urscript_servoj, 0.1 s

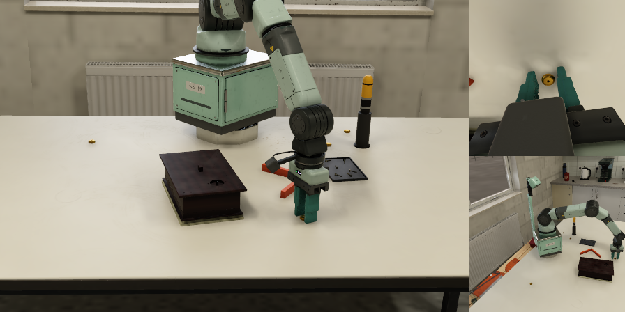R joints 34 70 13 75 -21 38 -83, 515 -287 14, 0 0 -100, 94 -34 0, 31. Camera 1315 -1418 710, -62 69 -38, 74 68 2
servoj([0.5993, 1.2188, 0.2325, 1.3067, -0.3638, 0.6602, -1.4555])
rq_move(172)

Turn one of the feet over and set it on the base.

servoj([0.6006, 1.2198, 0.2327, 1.3057, -0.3643, 0.6601, -1.4567])
rq_move(188)
